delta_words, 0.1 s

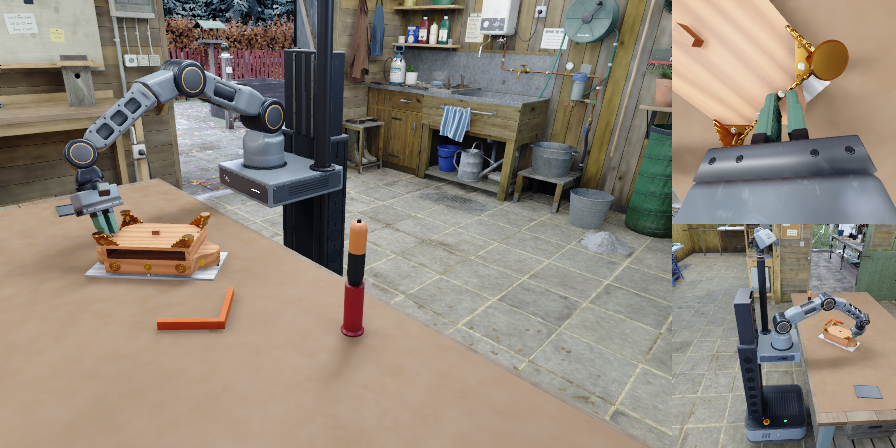R -546 452 1004, 29 93 -21, -60 1 -80, 11. Base. Camera 549, 1 39 92, 100 -3 0

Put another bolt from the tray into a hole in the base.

R left 1 up 6 away 1 tipaway 0 B500500500
